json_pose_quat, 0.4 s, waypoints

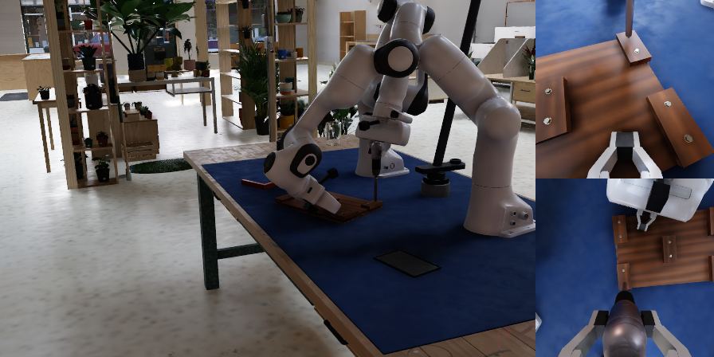R 276 60 198, 34 12 -93, 34 -94 0, 34. L 447 69 30, -77 -7 -64, -10 100 0, 0. Camera 1181 1678 610, -30 -92 -26, -95 32 -3
{"right": {"position": [0.276, 0.060, 0.198], "rotation": [0.030, -0.968, -0.172, -0.181], "gripper": 0.034}, "left": {"position": [0.447, 0.069, 0.030], "rotation": [0.424, 0.043, -0.904, 0.021], "gripper": 0.000}}

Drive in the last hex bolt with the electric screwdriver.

{"right": {"position": [0.276, 0.059, 0.195], "rotation": [0.032, -0.968, -0.171, -0.183], "gripper": 0.000}, "left": {"position": [0.445, 0.069, 0.026], "rotation": [0.425, 0.042, -0.904, 0.021]}}
